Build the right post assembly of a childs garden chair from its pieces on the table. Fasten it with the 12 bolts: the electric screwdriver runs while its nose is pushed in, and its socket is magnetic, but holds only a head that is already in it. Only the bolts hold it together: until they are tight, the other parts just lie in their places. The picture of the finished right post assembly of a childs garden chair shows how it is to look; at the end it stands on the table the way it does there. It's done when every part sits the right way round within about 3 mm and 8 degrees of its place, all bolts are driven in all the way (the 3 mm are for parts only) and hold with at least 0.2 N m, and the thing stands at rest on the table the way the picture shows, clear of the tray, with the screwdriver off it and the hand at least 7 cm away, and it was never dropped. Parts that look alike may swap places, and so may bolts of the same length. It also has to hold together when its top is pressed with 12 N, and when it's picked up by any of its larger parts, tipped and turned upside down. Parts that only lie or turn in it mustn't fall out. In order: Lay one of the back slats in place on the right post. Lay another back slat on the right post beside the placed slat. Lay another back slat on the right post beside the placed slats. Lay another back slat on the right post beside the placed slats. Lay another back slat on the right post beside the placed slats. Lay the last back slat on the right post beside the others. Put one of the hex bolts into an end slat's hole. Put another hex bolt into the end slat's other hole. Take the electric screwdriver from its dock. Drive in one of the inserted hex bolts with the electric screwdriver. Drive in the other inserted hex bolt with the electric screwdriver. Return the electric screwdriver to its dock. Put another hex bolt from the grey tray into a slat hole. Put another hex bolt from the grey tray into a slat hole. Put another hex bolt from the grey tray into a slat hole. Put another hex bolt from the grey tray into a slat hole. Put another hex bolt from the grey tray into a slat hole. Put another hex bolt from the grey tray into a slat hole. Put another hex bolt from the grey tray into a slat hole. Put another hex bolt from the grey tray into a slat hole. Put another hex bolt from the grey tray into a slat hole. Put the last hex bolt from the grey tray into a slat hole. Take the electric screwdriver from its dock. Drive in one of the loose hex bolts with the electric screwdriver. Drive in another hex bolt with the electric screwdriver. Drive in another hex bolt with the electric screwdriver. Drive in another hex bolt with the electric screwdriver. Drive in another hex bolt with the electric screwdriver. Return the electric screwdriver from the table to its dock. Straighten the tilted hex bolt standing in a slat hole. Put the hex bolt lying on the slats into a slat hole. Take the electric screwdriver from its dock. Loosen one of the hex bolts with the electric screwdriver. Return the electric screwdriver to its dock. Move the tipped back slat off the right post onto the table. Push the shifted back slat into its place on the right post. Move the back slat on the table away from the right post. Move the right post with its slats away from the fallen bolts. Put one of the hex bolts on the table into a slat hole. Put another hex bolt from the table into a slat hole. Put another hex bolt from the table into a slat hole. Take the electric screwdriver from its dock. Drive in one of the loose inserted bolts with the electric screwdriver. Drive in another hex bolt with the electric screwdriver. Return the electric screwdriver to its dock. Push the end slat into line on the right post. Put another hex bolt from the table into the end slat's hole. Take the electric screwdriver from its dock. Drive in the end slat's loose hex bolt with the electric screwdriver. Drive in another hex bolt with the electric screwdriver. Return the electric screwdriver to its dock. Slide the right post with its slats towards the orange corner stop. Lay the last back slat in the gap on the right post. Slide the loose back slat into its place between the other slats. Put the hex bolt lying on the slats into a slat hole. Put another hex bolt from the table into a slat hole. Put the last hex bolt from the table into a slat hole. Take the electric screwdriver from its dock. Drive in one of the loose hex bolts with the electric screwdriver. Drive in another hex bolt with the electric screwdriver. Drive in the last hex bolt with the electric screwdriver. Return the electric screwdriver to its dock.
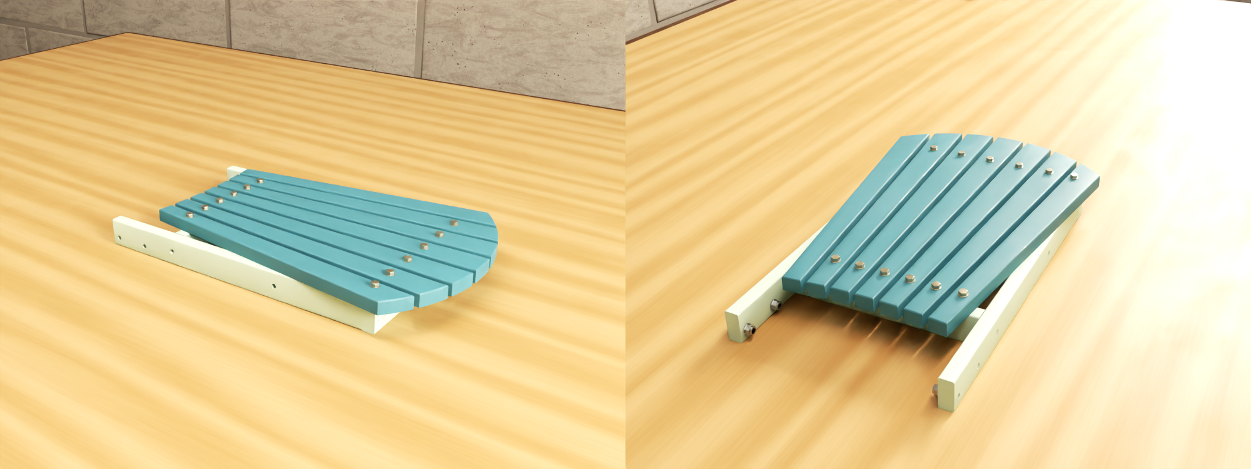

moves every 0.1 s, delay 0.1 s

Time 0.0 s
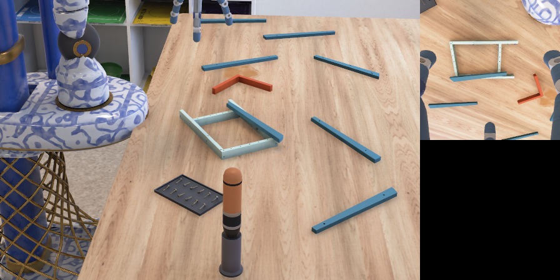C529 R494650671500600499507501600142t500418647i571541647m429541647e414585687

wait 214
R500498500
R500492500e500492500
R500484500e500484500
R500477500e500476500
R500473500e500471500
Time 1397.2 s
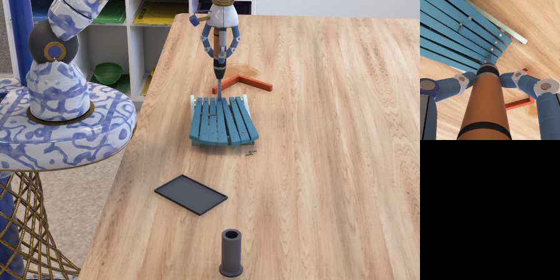C529 R508683703497600500495500600029t500472645i520510643m484507642e466583644

Rt499521491
Rt499521491
Rt499521491m513492493
Rt499521491
Ri483488490
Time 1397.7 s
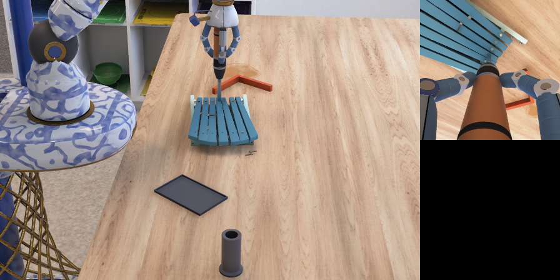C529 R508683703497600500495499600029t500472645i520510644m484507642e466583644

Rt499520491
Rt499520491
Rt499520491
Rt499520491m512491492
Rt499518491i482486489m514490491
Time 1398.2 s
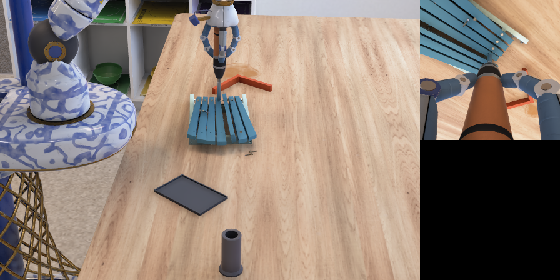C529 R508683703497600500495500600029t500474645i520511644m484508642e466583645

Rt499519491m513491492
Rt499518492
Rt499518492
Ri482485488m514493492
hold
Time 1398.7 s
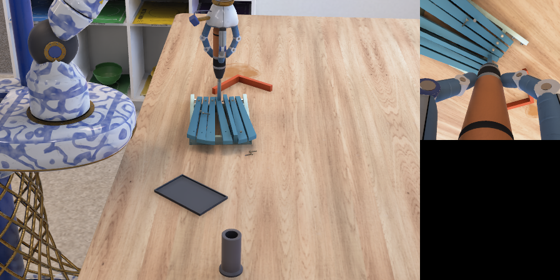C529 R508683703497600501495499600029t500474644i520511644m484507642e466583644

Rt499518492
Ri481484488
Rt499518492
Rt499518492m513493493
Rt499518492
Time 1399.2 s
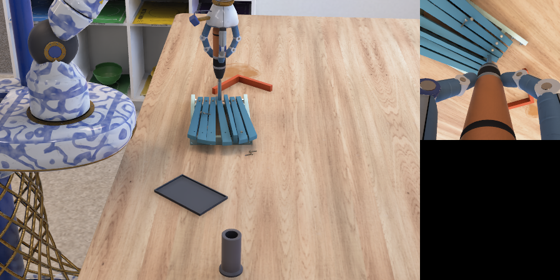C529 R508683703497600500495499600029t500474644i521510644m485508642e466583645

hold
hold
hold
Ri480486488m512493493
hold
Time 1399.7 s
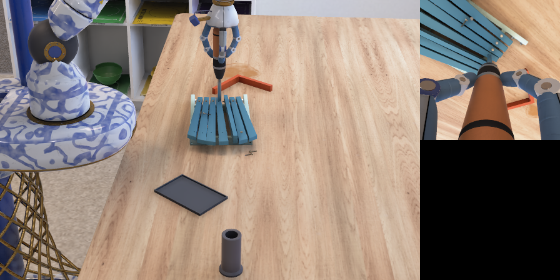C529 R508683703497600500495499600029t500473645i522510644m485508642e466583644

hold
hold
hold
hold
Ri480487488
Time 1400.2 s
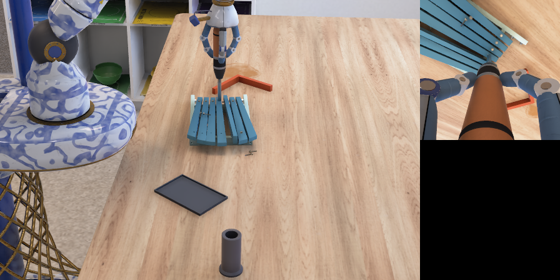C529 R508683703497600500495500600029t500473645i521510644m485508642e466583644

hold
Rm512494493
hold
hold
hold
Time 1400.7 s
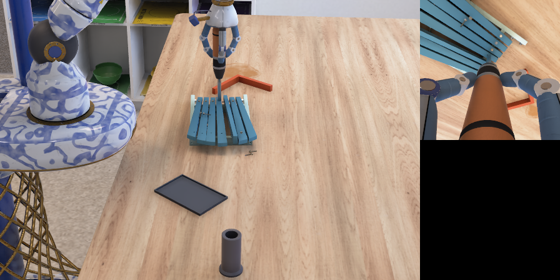C529 R508683703497600500495500600029t500473645i521510644m485508642e466583644

hold
hold
hold
hold
hold
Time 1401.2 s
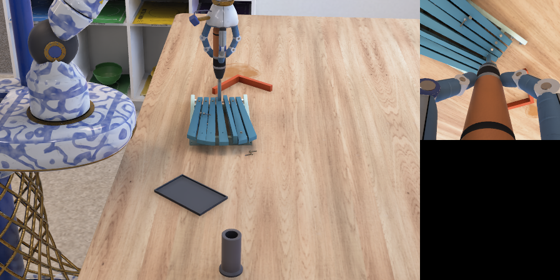C529 R508683703497600500495500600029t500473645i521510644m485508642e466583645

hold
hold
hold
Ri479487488
hold
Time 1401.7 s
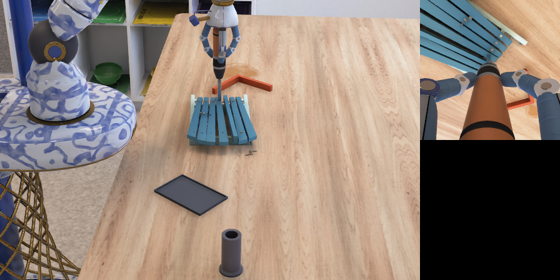C529 R508683703497600500495499600029t500473645i521510644m485508642e466583644

hold
hold
hold
hold
hold
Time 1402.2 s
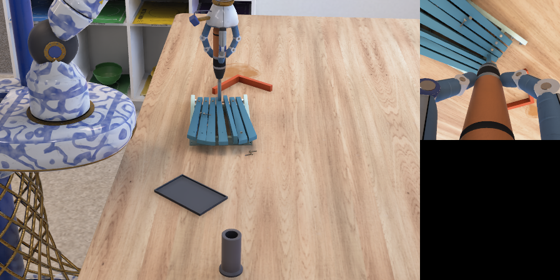C529 R508683703497600500495499600029t500473645i521510644m485508642e466583644

Rm512494494
hold
hold
hold
hold
